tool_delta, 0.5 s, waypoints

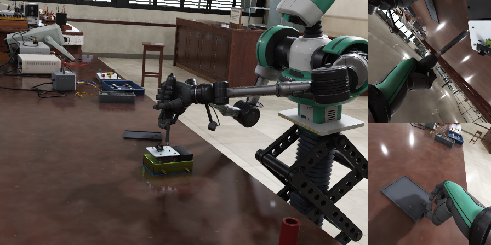R -50 510 1771, -30 94 -16, -34 5 94, 2, tips 17 35 106, 18 60 108, 6 43 74, -10 41 66, -21 39 59. L -78 325 1434, -95 11 -29, 27 -15 -95, 0, tips 35 -64 103, 20 -39 66, 6 -38 66, -9 -34 62, -22 -32 59. Base. Camera 540, 2 26 97, 100 -8 0

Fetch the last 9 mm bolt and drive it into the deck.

R496501509500499500501t500500500i499500500m500500500r500500500l500500500 L499500499500501500500t500499499i500494492m500493493r498492493l499491489 B500500500
